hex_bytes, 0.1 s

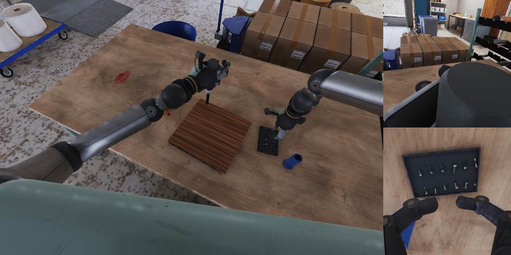R 383 673 387, 1 100 5, 29 -5 95, 21, tips 0 -20 129, 23 102 130, 0 18 131, -23 103 129. L 117 398 507, 74 0 67, 67 -2 -74, 0, tips 0 -2 138, 23 31 54, 0 16 79, -23 34 49. Base. Camera 768, 0 86 52, 100 0 0

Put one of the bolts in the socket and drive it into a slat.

8098338638027F68EAE07800800800800800800800800800800800800800800800800800800FFF8008008008008008008007F3806800800800800800800
